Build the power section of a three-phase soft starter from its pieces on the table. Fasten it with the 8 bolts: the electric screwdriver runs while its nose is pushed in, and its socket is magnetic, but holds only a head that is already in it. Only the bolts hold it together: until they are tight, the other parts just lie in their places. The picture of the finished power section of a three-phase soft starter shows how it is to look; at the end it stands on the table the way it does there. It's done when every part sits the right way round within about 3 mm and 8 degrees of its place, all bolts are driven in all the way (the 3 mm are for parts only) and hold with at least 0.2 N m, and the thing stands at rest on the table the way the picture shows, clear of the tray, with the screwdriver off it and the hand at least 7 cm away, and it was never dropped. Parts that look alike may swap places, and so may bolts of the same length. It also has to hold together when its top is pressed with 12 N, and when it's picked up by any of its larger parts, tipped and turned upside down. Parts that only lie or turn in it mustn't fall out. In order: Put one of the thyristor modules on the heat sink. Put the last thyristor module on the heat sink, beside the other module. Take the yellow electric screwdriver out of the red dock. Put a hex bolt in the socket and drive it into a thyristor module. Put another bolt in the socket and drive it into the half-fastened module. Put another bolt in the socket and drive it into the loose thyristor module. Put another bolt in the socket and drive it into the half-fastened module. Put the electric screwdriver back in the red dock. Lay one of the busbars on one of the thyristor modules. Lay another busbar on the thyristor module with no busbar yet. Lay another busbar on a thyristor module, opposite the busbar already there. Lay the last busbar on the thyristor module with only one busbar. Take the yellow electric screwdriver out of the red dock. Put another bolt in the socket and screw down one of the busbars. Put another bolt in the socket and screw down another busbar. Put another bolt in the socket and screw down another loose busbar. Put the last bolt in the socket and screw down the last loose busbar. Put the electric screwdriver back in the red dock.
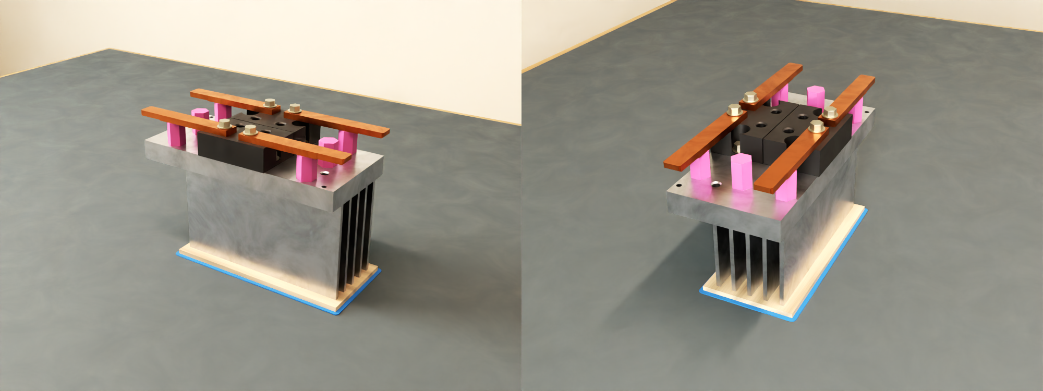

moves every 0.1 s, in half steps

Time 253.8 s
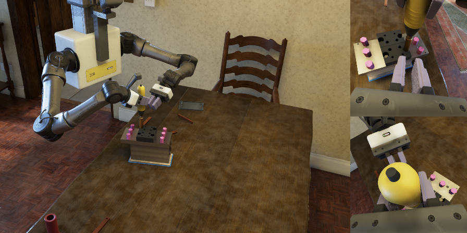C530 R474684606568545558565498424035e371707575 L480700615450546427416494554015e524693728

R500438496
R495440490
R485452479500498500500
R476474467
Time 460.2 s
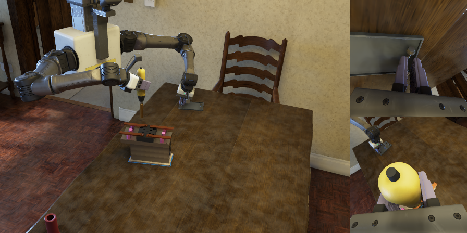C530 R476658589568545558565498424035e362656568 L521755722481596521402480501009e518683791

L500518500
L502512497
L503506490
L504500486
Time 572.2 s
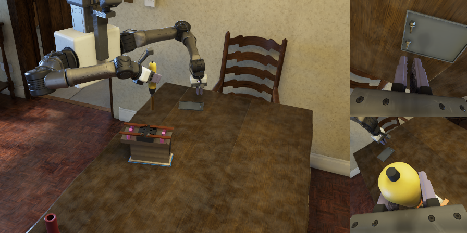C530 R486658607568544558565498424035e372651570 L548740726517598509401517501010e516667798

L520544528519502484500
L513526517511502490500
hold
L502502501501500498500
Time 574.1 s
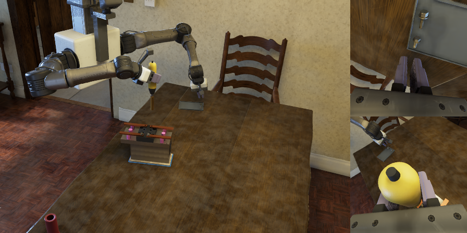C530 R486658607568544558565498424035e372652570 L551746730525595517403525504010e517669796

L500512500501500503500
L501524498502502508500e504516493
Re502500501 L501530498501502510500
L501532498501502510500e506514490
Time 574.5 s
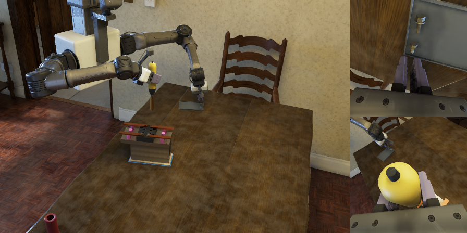C530 R486658607568545558565499424035e372653571 L551750730521596518402520505010e518671795

L503526499
L500526500
L500516500
L500516500
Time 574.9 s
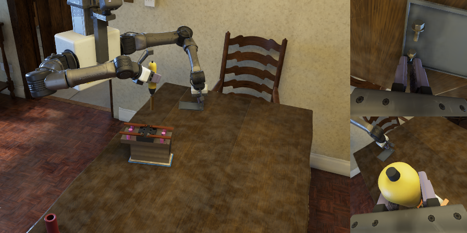C530 R486658607568544558565498424035e372653571 L551756730519597518402518506010e519673793

L499510495
L494506490
L492502486
L492500486
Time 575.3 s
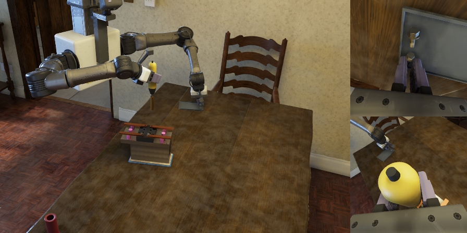C530 R486658607568544558565498424035e372653571 L549757728519597518402518505010e519673791

L491500488
L493500489
L495500492494500506500
L499502495488502512500
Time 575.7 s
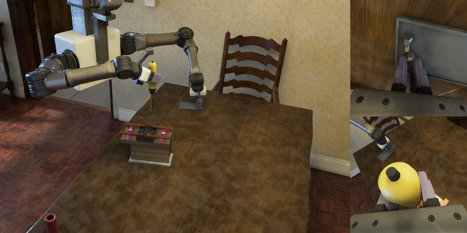C530 R486658607568544558565498424035e372653571 L548757726516597516401516505010e520673790

L500506496483502518500
L500506496479502520500
L500506496479502520500
L500504496484500516500
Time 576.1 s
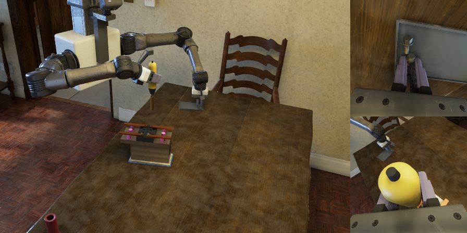C530 R486658607568544558565498424035e372653571 L548758725503600502400503505010e518675794

L499502497490500508500
hold
hold
L501500498500500500490
hold
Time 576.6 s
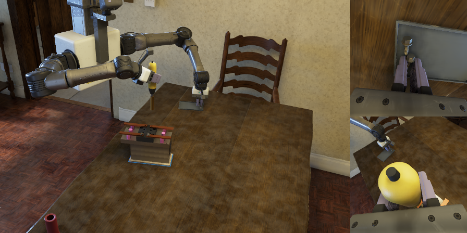C530 R486658607568544558565498424035e372653571 L548758725501600499400501505010e518675795

hold
L500500500
hold
hold
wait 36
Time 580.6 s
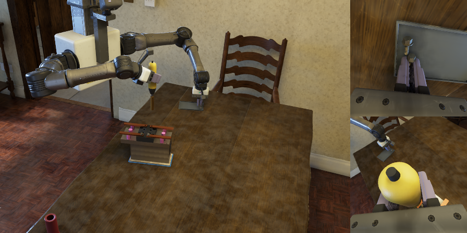C530 R486658607568544558565498424035e372653571 L548758725501600499400501505005e518675795

L500492500
L500474500
L496458491497502501500
L487448471491504504500
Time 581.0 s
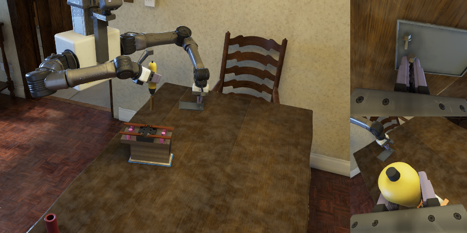C530 R486658607568544558565498424035e372653571 L548753725501600498400501506005e517674796

L473450444484506507500
L460458418478506510500
L456470411474508512500
L458476419475508511500e513492475
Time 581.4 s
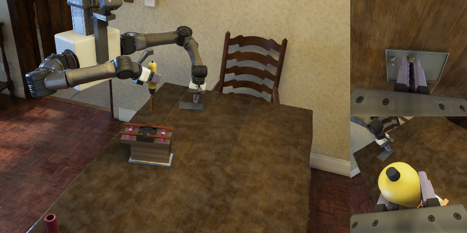C530 R486658607568544558565498424035e372653571 L541744710494599485401496511005e518673793

L463478429476508509500
L466478433479506508500
L467478431479506508500
L465476430477506507500
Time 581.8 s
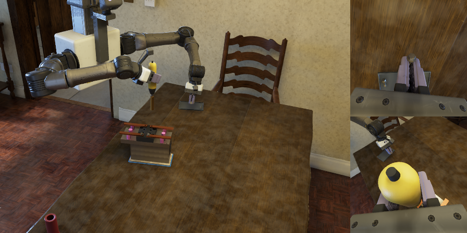C530 R486658607568544558565498424035e372652571 L532739694487594468402492517005e521672788

L467476431479508508500
L466478436479508508500e511498469
L467476434479506508500
L465474430479506508500
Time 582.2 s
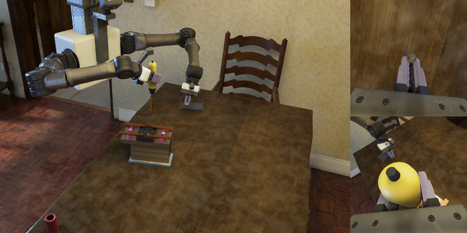C530 R486658607568544558565498424035e372652571 L525734680480587455403489523005e523672782

L463474429478506510500
L467476434479506508500
L468478437479506508500
L465474430477508507500e511504458
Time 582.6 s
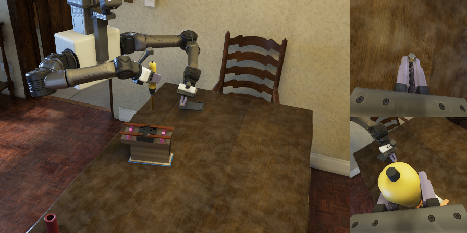C530 R486658607568544558565498424035e372652571 L519729668473579445405488529005e526673775

L461474428477508507500
L467474434480506507500
L470478438480506509500
L466476433478506510500
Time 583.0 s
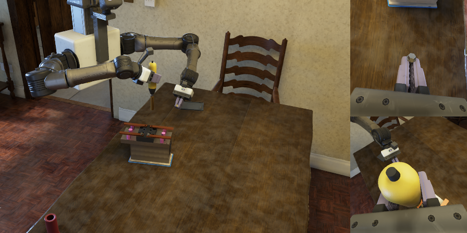C530 R486658607568544558565498424035e372652571 L512724655466569436407487535005e527675766

L463474429476508509500
L465476435480506507500
L467476438481506508500e504514454
L463474434479506508500
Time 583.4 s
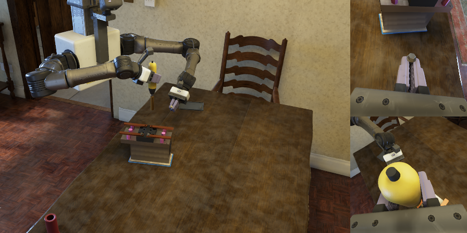C530 R486658607568545558565498424035e372653571 L503718640458555428410487542005e528679756

L463474429476508509500
L466474436479506508500
L467478438479506508500
L465474435477506507500
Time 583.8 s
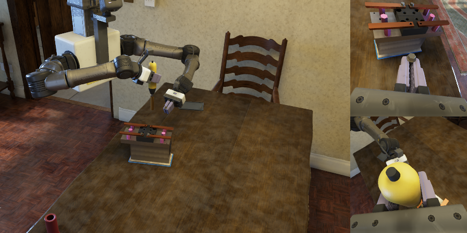C530 R486658607569544558565498424035e372654571 L497713628453543423413489548005e528686746

L460472423476508509500
L455468415473508510500
L453470418475508511500
L458478430481504508500
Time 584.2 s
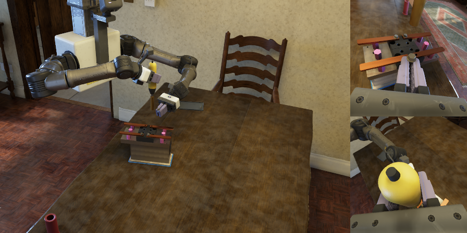C530 R486658607568545558565498424035e372654571 L487706610445524420417492555005e524696731

L467488446488502504500
L474494459
L482498471
hold
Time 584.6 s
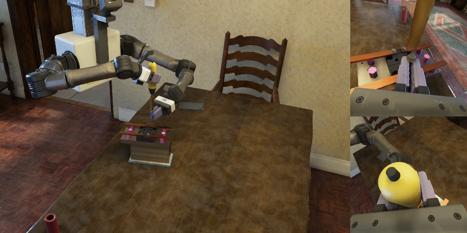C530 R486658607568544558565498424035e372654571 L482705602444520419417493556005e521699722

hold
hold
hold
L498500499
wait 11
L499498497
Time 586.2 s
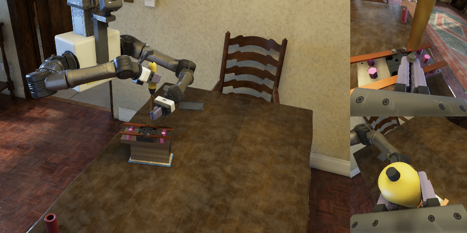C530 R486658607568544558565498424035e372654571 L482705602444520419417493555005e521699721

L497492493
L496488491
L497486493
L499488497
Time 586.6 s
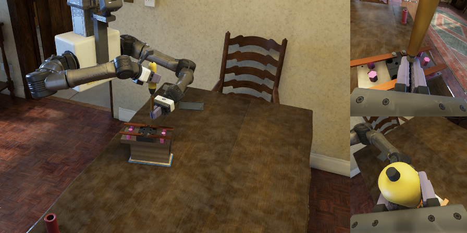C530 R486658607568544558565498424035e372654571 L481703601444520419417493556005e521697720

hold
hold
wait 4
L501496498
L501492498
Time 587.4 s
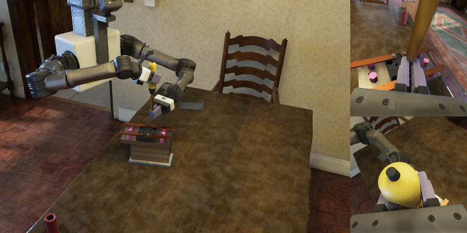C530 R486658607568544558565498424035e372654571 L481702601444520419417493555005e521697720

L500490500
L500490500500500500500
hold
L501492498
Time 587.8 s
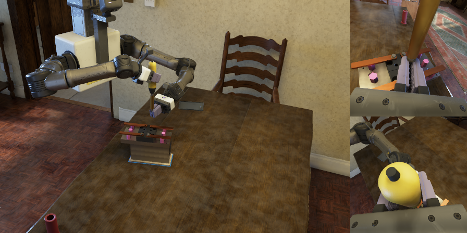C530 R486657607569544558565498424035e372654571 L481701601445521420417493555005e521695720

hold
L500492500
L500492500
L500492500
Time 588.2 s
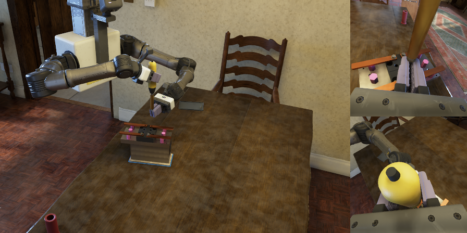C530 R486657607569544558565498424035e372653571 L481700601444521419417493555005e521695720

L500492500
hold
L502494501
L502498501
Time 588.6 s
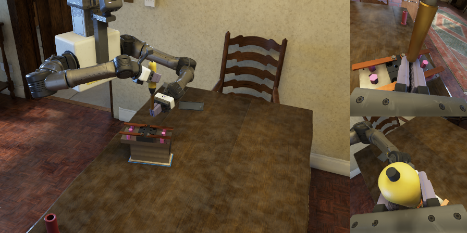C530 R486657607569544558565499424035e372654571 L481700601444521419417493555004e521695720

L503504499
L501506498
L500504500
hold
hold
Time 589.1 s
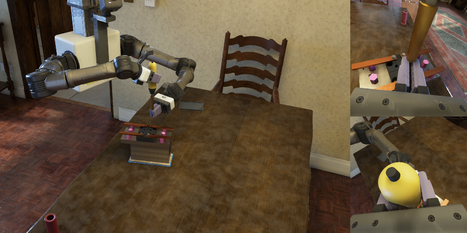C530 R486658607569544558565498424035e372654571 L481700601444521419417493555004e521695720

hold
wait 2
L500502500500500500514
L500500500500500500511
hold
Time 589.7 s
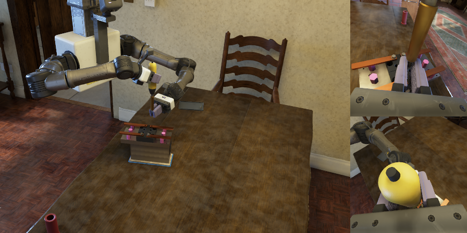C530 R486658607568544558565498424035e372654571 L481701601445521419417493555009e521696720

hold
L503502502
L511502513
R500502500 L519500527503500499500
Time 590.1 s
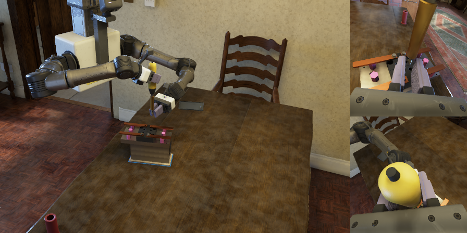C530 R486658607568545558565498424035e372654571 L482701603445521419417493555015e522696721

R500518500 L526496541511500493500
R498536499 L531492549519500488500
R498550499 L535488551522500483500
R498558499 L532492547525502482500
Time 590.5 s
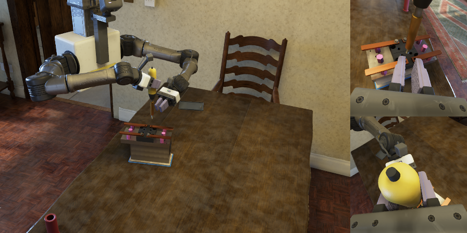C530 R486666607568544558565498424035e372657570 L489699612447536423416494554015e526686729

R498552499 L527492537521502485500
R498538496 L519494527516500489500
R499518497
L502500504504500498500
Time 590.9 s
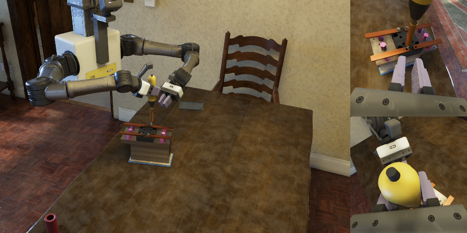C530 R486673607568544558565498424035e371662569 L492698617450546427416494554015e527677733

R500498500
hold
hold
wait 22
R500502500
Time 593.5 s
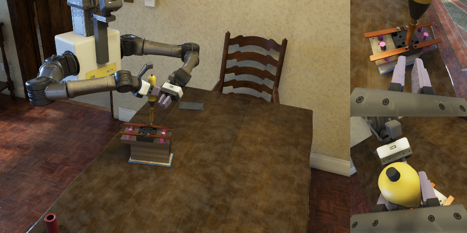C530 R486673607568544558565498424035e371661569 L492699617450547427416494554015e527677733

R500504500
R500506500
R500506500
R500506500
